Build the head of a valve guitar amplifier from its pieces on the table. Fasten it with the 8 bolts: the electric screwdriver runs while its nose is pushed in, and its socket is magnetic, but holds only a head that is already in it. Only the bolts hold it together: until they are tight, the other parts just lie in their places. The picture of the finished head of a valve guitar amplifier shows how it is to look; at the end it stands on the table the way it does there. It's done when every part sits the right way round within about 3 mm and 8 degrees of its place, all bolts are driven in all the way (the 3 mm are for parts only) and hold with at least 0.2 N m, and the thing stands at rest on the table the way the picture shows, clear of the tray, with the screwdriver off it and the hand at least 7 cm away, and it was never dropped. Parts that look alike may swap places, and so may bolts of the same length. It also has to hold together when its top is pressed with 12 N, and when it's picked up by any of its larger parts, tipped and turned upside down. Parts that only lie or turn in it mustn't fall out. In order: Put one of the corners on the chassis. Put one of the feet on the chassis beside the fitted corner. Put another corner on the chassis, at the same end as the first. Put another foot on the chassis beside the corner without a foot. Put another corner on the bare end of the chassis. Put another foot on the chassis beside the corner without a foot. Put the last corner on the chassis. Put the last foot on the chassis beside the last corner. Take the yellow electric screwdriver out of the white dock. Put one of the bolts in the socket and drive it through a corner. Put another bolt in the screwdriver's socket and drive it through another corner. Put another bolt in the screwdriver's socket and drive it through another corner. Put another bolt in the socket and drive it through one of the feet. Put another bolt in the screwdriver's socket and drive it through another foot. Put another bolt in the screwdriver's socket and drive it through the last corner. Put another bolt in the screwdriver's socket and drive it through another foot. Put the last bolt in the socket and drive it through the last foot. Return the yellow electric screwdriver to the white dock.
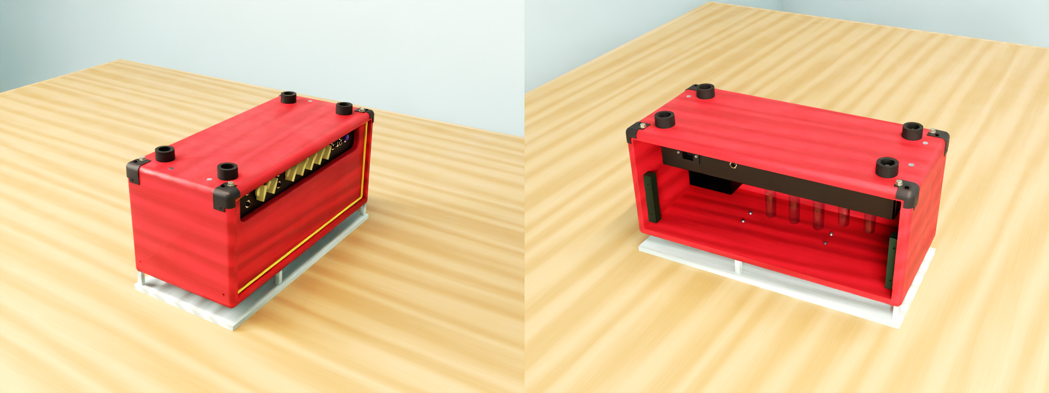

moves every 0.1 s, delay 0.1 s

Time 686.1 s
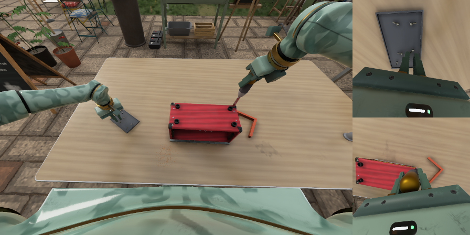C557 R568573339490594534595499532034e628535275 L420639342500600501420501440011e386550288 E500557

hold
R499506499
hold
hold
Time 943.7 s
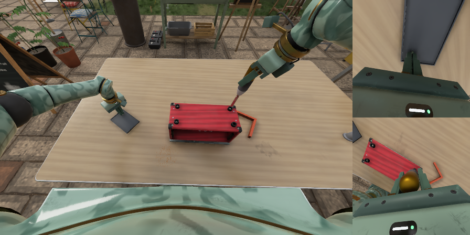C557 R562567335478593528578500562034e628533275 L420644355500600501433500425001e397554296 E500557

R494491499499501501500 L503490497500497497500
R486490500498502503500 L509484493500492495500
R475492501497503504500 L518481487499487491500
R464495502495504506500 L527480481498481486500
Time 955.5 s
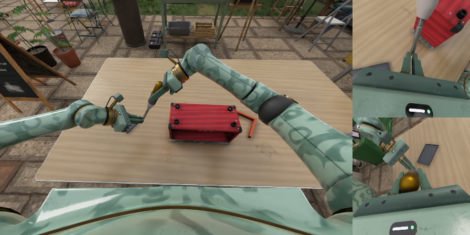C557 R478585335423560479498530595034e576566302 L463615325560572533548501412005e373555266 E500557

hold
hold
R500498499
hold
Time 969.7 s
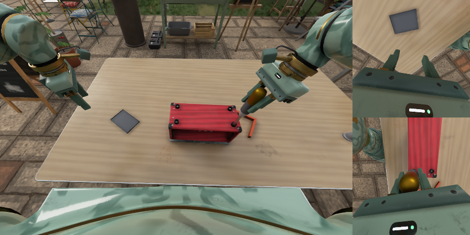C557 R561573312465594496485499599034e632539268 L420579324500600500548500412060e372532271 E500557

hold
hold
hold
hold
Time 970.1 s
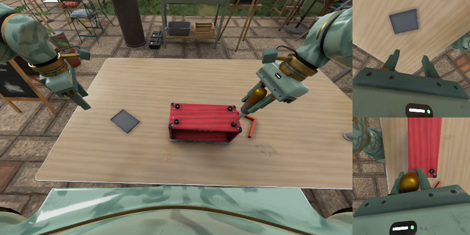C557 R561573312465594496485499599034e632539268 L420579324500600500548500412060e372532271 E500557

R500504500
hold
R499503500
hold
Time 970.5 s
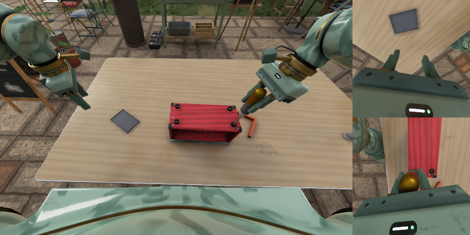C557 R561573312465594496485499599034e632539268 L420579324500600500548500412060e372532271 E500557

R500503500
hold
hold
hold
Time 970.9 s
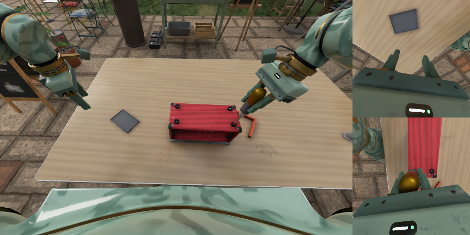C557 R561573312465594495485499599034e632539268 L420579324500600500548500412060e372532271 E500557

R501503500
hold
hold
R500504500500500500500
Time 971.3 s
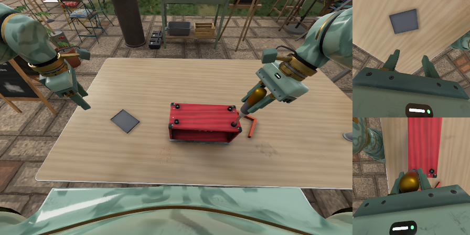C557 R561574312465593495485499599034e632539268 L420579324500600500548500412060e372532271 E500557

hold
hold
hold
hold
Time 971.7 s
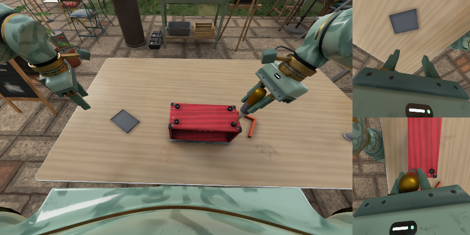C557 R561574312465593495485500599034e632539268 L420579324500600500548500412060e372532271 E500557

hold
hold
hold
hold
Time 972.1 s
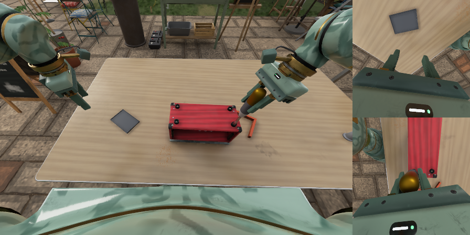C557 R561574312465593495485500599034e632539268 L420579324500600500548500412060e372532271 E500557

hold
hold
R500503499
hold
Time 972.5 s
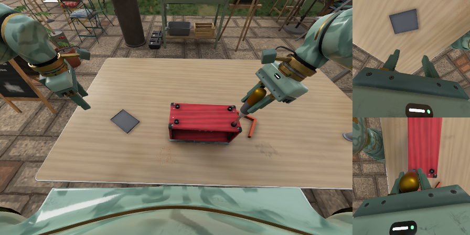C557 R561574312465593495485499599034e632539268 L420579324500600500548500412060e372532271 E500557

hold
R499504500
hold
hold
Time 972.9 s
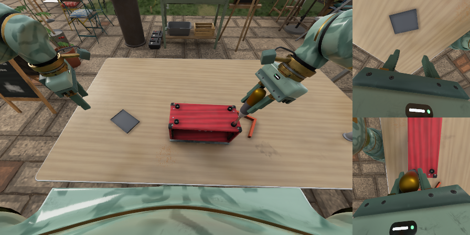C557 R561574312465594495485499599034e632539268 L420579324500600500548500412060e372532271 E500557

R500503500
hold
hold
hold
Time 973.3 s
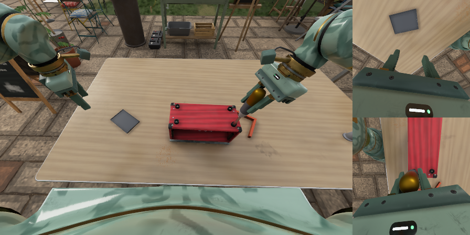C557 R561574312465594495485499599034e632539268 L420579324500600500548500412060e372532271 E500557

R500504500
hold
R501503499
hold
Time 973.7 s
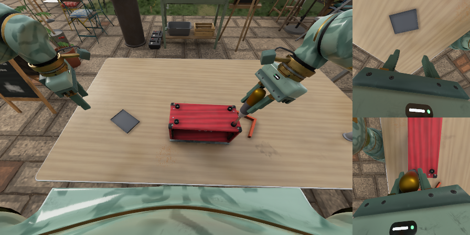C557 R561574313465593495485499599034e632539268 L420579324500600500548500412060e372532271 E500557

hold
hold
hold
hold
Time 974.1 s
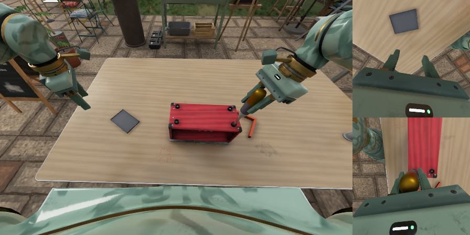C557 R561574312464593496485499599034e632539267 L420579324500600500548500412060e372532271 E500557

hold
R500500500
R500495500
R500489500
R500484500
R500482500
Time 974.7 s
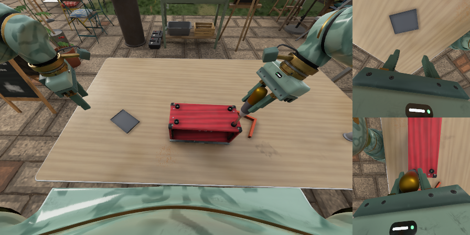C557 R561572312465593495485500599034e632538268 L420579324500600500548500412060e371532271 E500557

R500485500
R500491500
hold
hold
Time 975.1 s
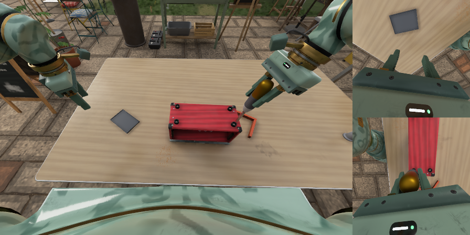C557 R561566313465594495485499599034e631536269 L420579324500600500548500412060e371532271 E500557

hold
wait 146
R502498501500502500500
R507496504499505500500
R514495509499510500500
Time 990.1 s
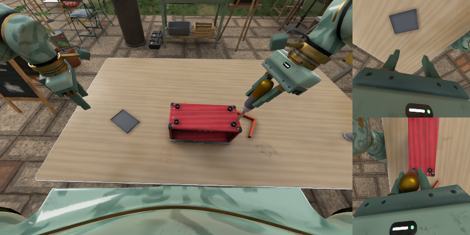C557 R561566313465593496486500599034e631536269 L420579324500600500548500412060e371532271 E500557

R523495515499517500500
R532496521498523500500
R538497525497527500500
R542499526498529500500
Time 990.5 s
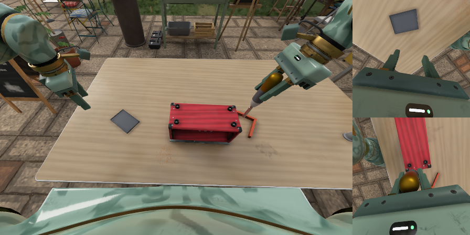C557 R570565319464593501510502600034e634535265 L420579324500600500548500412060e371532271 E500557

R545501526498530500500
R544503526498530499500
R542505527499530499500
R541506527500530499500
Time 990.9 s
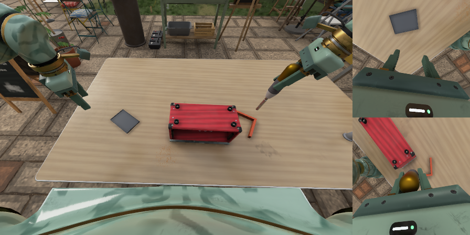C557 R589566331467593513551506586034e635534260 L420579324500600500548500412060e371532271 E500557

R542508527500530498500
R544509527500530498500
R544509528501529498500
R544509528502529498500
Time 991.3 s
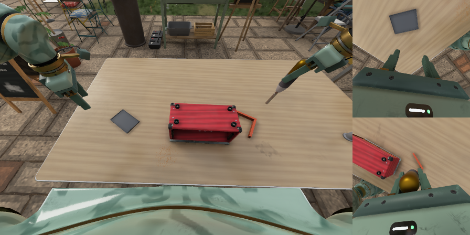C557 R607569342477594525583506556034e635535260 L420579324500600500548500412060e371532271 E500557

R545510527502529497500
R542511524502526497500
R536512521502523497500
R527510517502518497500
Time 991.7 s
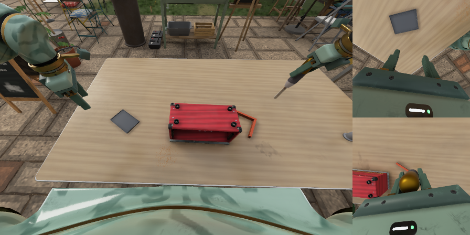C557 R626574354492594533598502518034e633536265 L420579324500600500548500412060e371532271 E500557

R518507511502512498500
R509503506502506498500
R503500502501503499500
hold
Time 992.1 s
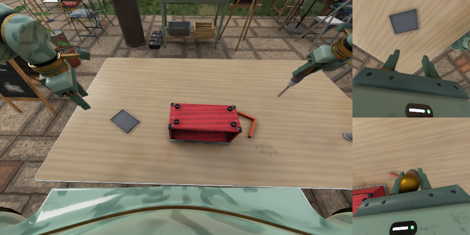C557 R635578359501593536600499498034e632538268 L420579324500600500548500412060e371532271 E500557

hold
hold
hold
B499498500
B497494500
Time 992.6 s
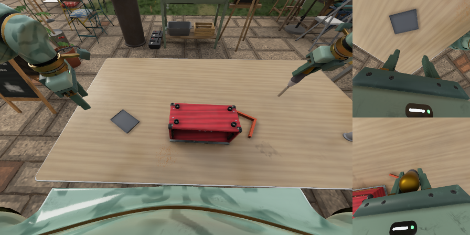C557 R635578359502593536600499497034e632538268 L420579324500600500548500412060e371532271 E500557

B495489500
B493483500
B491479500
B489475500
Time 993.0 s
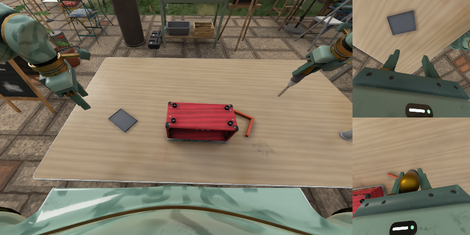C557 R635578359502593536600499497034e632538268 L420579324500600500548500412060e372532271 E500557

B488470499
B486466499
B484463500
B483460500
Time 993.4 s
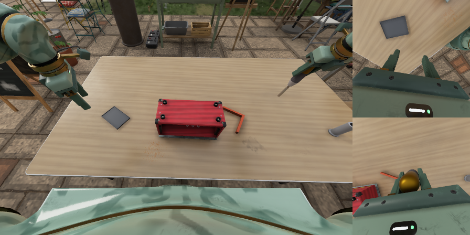C557 R635578359502593536600499497034e632538268 L420579324500600500548500412060e372532271 E500557

B482457500
B481455500
R501499499 B480453499
B480452499
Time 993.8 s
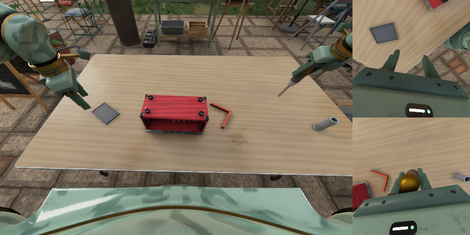C557 R635578359502593536600499497034e632538268 L420579324500600500548500412060e372532271 E500557

B479452500
B479452500
B480452499
B480453499
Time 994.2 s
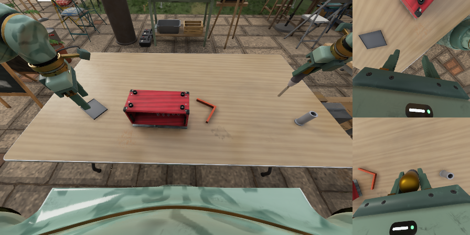C557 R635578359502593536600499497034e632538268 L420579324500600500548500412060e372532271 E500557

B481454500
B482457500
B483460500
B484462499
